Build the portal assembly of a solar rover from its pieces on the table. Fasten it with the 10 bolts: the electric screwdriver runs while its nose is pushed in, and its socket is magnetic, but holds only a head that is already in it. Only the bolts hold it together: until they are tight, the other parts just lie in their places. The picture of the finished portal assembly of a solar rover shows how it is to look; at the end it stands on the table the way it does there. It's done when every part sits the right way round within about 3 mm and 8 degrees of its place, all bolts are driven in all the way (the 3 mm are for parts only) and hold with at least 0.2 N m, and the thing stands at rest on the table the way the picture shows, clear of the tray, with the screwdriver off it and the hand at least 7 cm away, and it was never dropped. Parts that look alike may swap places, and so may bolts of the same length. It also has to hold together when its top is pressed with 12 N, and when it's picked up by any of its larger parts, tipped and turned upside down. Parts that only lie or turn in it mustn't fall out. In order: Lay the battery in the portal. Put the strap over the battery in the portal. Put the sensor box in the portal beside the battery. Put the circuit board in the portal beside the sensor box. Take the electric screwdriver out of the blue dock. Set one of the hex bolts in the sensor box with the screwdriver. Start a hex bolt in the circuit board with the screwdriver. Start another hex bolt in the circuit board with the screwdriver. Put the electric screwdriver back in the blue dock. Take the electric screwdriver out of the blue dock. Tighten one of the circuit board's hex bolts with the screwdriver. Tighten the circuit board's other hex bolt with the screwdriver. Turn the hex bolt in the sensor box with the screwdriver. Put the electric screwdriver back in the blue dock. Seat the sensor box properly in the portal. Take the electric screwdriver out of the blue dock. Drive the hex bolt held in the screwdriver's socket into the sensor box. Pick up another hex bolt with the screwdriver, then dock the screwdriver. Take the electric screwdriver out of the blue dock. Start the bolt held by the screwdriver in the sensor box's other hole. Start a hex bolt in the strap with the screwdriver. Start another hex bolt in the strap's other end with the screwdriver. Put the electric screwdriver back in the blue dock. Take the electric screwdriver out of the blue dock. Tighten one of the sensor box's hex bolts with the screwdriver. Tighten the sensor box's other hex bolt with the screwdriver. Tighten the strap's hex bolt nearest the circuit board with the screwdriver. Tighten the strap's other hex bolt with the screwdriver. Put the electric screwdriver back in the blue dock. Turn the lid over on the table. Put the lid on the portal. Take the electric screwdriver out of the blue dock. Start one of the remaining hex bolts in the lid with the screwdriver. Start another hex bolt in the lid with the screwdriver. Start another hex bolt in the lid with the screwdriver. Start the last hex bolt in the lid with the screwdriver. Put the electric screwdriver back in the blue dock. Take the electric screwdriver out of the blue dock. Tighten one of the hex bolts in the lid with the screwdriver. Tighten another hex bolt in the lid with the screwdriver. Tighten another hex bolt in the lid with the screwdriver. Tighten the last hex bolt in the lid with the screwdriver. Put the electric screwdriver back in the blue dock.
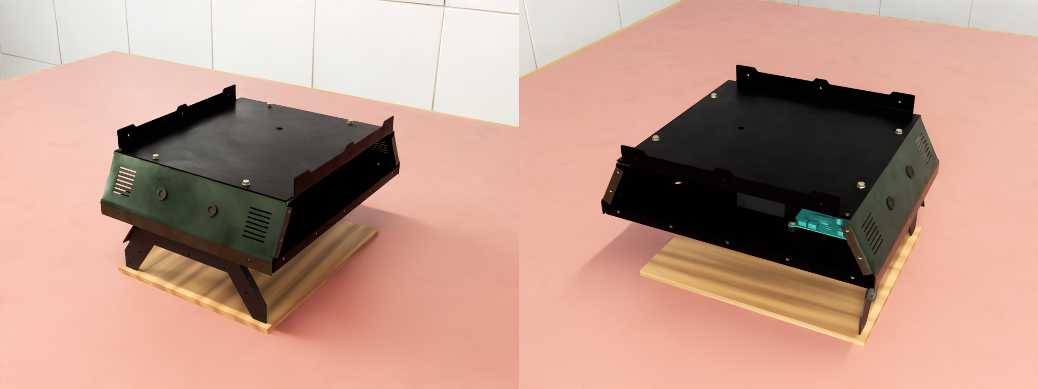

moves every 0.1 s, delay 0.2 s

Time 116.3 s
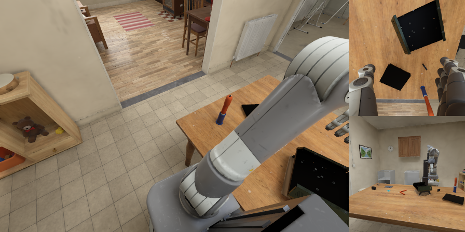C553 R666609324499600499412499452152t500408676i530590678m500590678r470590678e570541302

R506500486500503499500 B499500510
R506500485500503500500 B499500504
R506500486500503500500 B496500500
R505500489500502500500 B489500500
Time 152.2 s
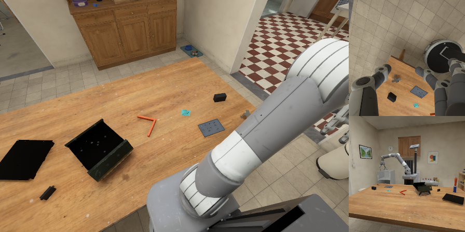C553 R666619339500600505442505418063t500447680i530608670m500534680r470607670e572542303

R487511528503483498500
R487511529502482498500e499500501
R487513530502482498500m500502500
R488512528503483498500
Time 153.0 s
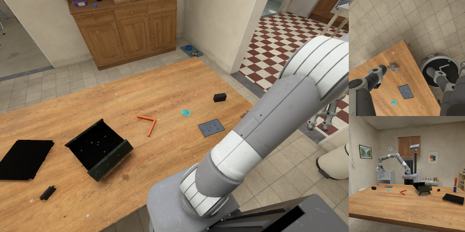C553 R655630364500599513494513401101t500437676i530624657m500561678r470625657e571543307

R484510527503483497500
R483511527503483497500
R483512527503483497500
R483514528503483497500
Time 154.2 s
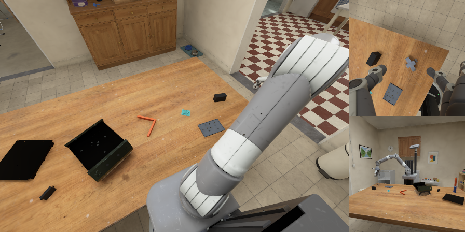C553 R631646401497597525570520431101t500437676i530624657m500561678r470625657e570546315

R475513521503483496500
R475512521503483495500
R475512521504483495500
R475510521504484496500
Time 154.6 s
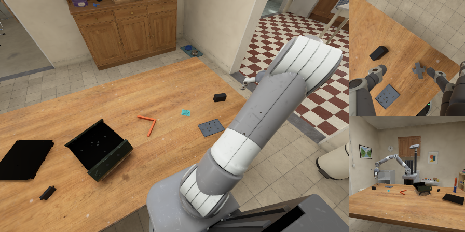C553 R621652411496596528587517453101t500437676i530624657m500561678r470625657e570548318

R474510519503484496500
R473512519503483495500
R472513518503483495500e501504505
R473513517503484495500
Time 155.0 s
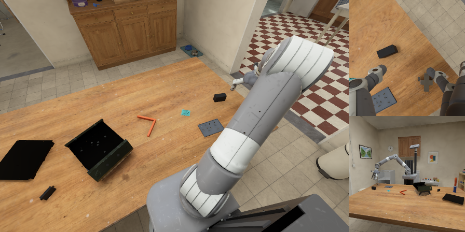C553 R609657421495595532597512479101t500437676i530624657m500561678r470625657e569549321

R473513517503484495500
R473512516503484495500
R476512514503486496500
R482514511503490497500
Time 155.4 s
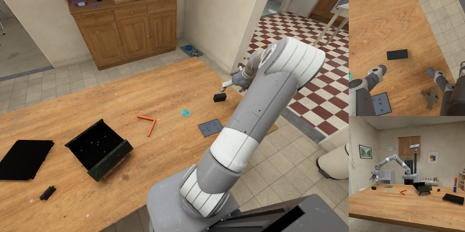C553 R597663429494594534600504505101t500437676i530624657m500561678r470625657e569551324

R489519509502494498500
R494521507
R498519504500499500500
R500513502
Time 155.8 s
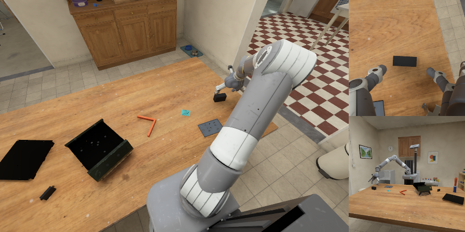C553 R590671434493593536598500519101t500437676i530624657m500561678r470625657e569554328

R501506500
hold
hold
hold
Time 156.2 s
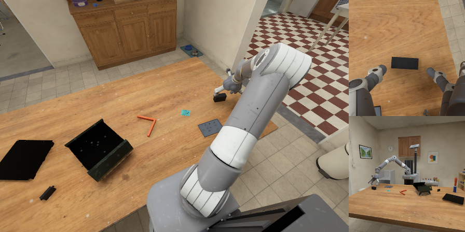C553 R590676435493593536598500519101t500437676i530624657m500561678r470625657e570557331

R500500500
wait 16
R499503501
R498509503
R496514505500501500500
R495517506
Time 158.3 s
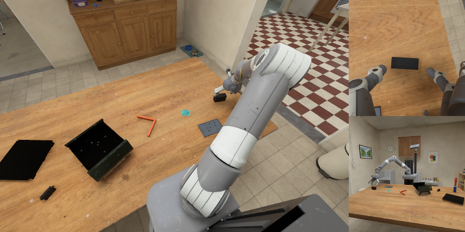C553 R590676435493593536598500519101t500437676i530625657m500561678r470625657e570558331

R495516505
R497512504
R498507503
hold
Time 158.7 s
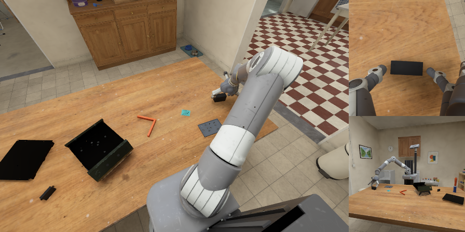C553 R588684438493593536598500518101t500437676i530624657m500561678r470625657e570562335

hold
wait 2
Rt500504500m500497500
Rt500513500m500489500
Rm500488500
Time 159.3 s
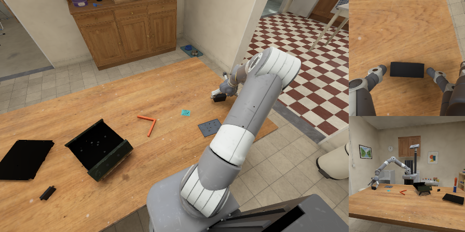C553 R587685438493593536598500518101t500437676i530624657m500561678r470625657e570562336

Rm500488500
Rm500495500
Rt500499500m500499500
Rt500503500i500498502m500493499r500498502
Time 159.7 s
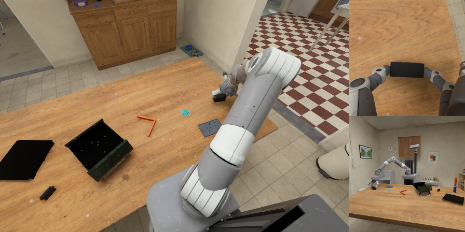C553 R587685438493593536598500518079t500448676i530624657m500550678r470625657e570562336

Rt500508499i500493506m500486498r500494505
Rt500512499m500481497r500493506
Ri500492506m500482498r500492506
Rt500513499i500492506m500480498r500492506
Ri500492506r500492506
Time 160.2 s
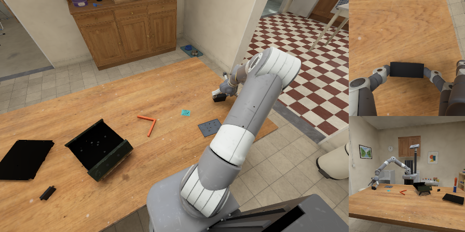C553 R587685438493593536598500518076t500449676i530618662m500548678r470619662e570562336

Ri500492505m500480497r500492505
Ri500492505r500492505
R500500500499500499500i500492505r500492505
R500499500496499499500i500492505r500492505
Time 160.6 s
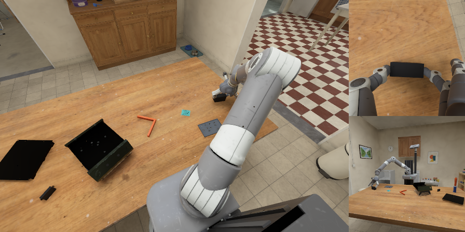C553 R587685438493593536598500518076t500449676i530608670m500548678r470609669e570562336

R500498501493498499500i500494503r500493504
R501497501491497497500i500497501r500496502
R500496502489494496500i500498501e491510514
R500496502489491496500i500497501r500498500
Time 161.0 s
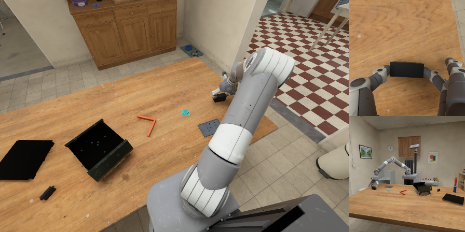C553 R587684438494595529598500520076t500449676i530599675m500548678r470600675e568564338

R501497502488489496500r500498501
R499497502488488495500r500497501
R498497502488488495500i500498501r500497501
R499498502489488495500
